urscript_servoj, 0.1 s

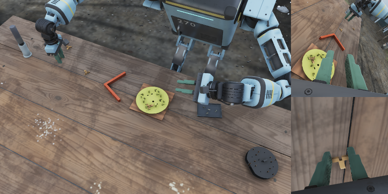R joints 111 78 -91 73 -85 80 -114, 471 -613 53, 0 7 -100, 95 31 2, 29. L joints 89 44 -49 103 118 -58 -17, 518 73 243, 0 -94 -34, -87 -17 47, 22. Torso joints 359. Base. Camera 1140 252 1068, -51 -27 -82, -44 90 -3
servoj([1.9433, 1.3532, -1.5875, 1.2662, -1.4804, 1.4008, -1.9914]) # right
rq_move(188) # right
servoj([1.5514, 0.7606, -0.8600, 1.8015, 2.0680, -1.0137, -0.3007]) # left
rq_move(204) # left
set_torso([0.359])
set_base([0.000, 0.000, 0.0000])

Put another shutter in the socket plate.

servoj([1.9733, 1.3487, -1.5857, 1.3166, -1.3573, 1.4371, -1.8942]) # right
rq_move(255) # right
set_base([0.000, 0.000, 0.0001])
